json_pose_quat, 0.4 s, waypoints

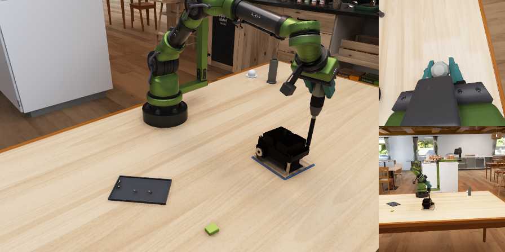R 523 116 242, -4 67 -74, 100 6 0, 35. Camera 875 -647 553, -66 58 -48, 66 75 0
{"arm": {"position": [0.523, 0.116, 0.242], "rotation": [0.263, -0.640, -0.677, -0.248], "gripper": 0.035}}

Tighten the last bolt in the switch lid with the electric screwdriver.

{"arm": {"position": [0.523, 0.116, 0.236], "rotation": [0.260, -0.642, -0.679, -0.244], "gripper": 0.000}}
